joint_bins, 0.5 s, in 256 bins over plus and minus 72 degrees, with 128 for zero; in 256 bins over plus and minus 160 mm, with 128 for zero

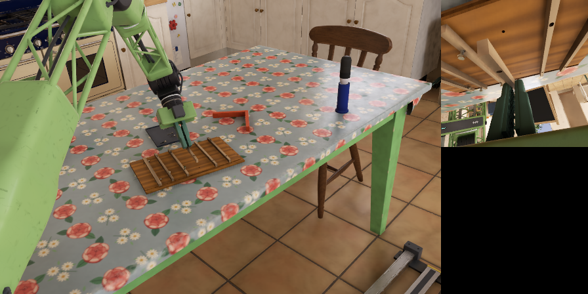R joints 4 58 83 -22 78 -21, 852 -141 48, -59 -34 -73, 49 -87 0, 4. Torso joints 609. Base. Camera -150 -360 633, 86 10 -50, 8 -99 -7

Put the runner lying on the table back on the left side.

129 132 126 126 129 129 0 128 128 128 128
